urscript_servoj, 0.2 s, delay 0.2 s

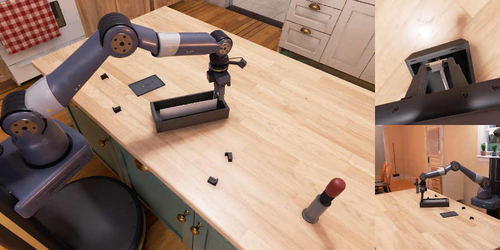R joints 35 64 37 -1 74 7, 596 -385 93, 6 -7 -100, -67 -74 1, 38. Torso joints 430. Base. Camera -132 -682 748, 58 35 -74, 53 -85 0
servoj([0.6187, 1.1230, 0.6431, -0.0115, 1.2861, 0.1197])
rq_move(168)
set_torso([0.430])
set_base([0.000, 0.000, 0.0000])

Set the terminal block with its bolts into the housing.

servoj([0.6164, 1.1339, 0.6434, -0.0118, 1.2798, 0.1223])
rq_move(177)
